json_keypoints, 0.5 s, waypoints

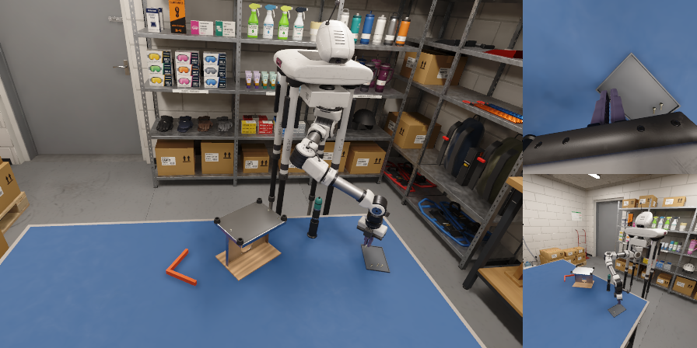R 719 104 798, -9 10 -99, 75 66 0, 5. Base. Camera 1638 -561 1700, -85 15 -50, 14 99 7
{"arm": {"points": [729.5, 91.1, 916.8, 709.1, 95.2, 798.0, 728.0, 111.9, 798.0]}, "base": [0.0, 0.0, 0.000]}

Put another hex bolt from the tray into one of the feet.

{"arm": {"points": [699.6, 0.2, 1041.6, 683.7, 15.1, 923.2, 702.8, 21.1, 923.1]}, "base": [-0.1, -0.2, 0.000]}
